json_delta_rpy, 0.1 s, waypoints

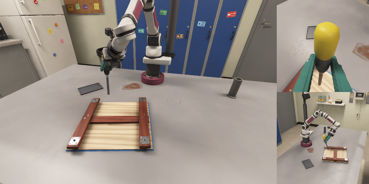R 363 -155 216, -41 -61 -68, -73 66 -15, 29. Camera 867 158 434, -81 -26 -52, -29 96 -2

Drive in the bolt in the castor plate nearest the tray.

{"arm": {"position": {"x": 8.7, "y": -72.0, "z": -13.8}, "rotation": {"roll": -3.6, "pitch": 9.7, "yaw": 7.1}, "grip": 0.00}}
